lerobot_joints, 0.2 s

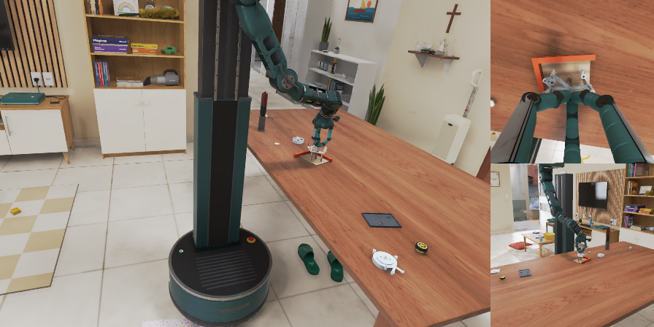R joints -91 26 52 40 -71 96, 6 451 86, 1 -1 -100, 96 -27 1, 0, tips 0 -11 149, 4 2 149, -4 2 150. Torso joints 819. Base. Camera 1179 -362 627, -84 32 -44, 32 94 8
{"j1.pos": -90.9, "j2.pos": 26.5, "j3.pos": 52.1, "j4.pos": 40.3, "j5.pos": -70.7, "j6.pos": 95.6, "grip.pos": 0, "thumb_x.pos": 0.0, "thumb_y.pos": -11.0, "thumb_z.pos": 148.5, "index_x.pos": 3.8, "index_y.pos": 2.2, "index_z.pos": 148.9, "middle_x.pos": -4.0, "middle_y.pos": 2.3, "middle_z.pos": 149.7, "t1.pos": 818.7, "forward.pos": 0.0, "left.pos": 0.0, "turn_left.pos": 0.0}

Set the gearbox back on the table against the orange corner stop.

{"j1.pos": -90.9, "j2.pos": 26.6, "j3.pos": 51.9, "j4.pos": 40.4, "j5.pos": -70.6, "j6.pos": 95.5, "grip.pos": 2, "thumb_x.pos": 0.0, "thumb_y.pos": -1.1, "thumb_z.pos": 143.6, "index_x.pos": -11.3, "index_y.pos": -6.6, "index_z.pos": 137.9, "middle_x.pos": 12.0, "middle_y.pos": -6.7, "middle_z.pos": 138.3, "t1.pos": 818.7, "forward.pos": 0.0, "left.pos": 0.0, "turn_left.pos": 0.0}
